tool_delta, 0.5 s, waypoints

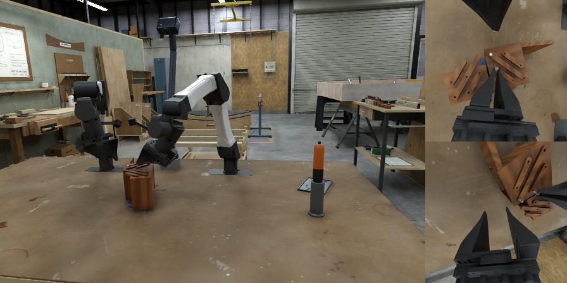R -367 269 1010, 21 97 -8, 96 -23 -17, 40. L -264 277 1000, -57 81 16, 25 -2 97, 6. Camera 419, -1 21 98, 100 3 0

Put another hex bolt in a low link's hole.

R500500500500500500500 L498503501498499499494
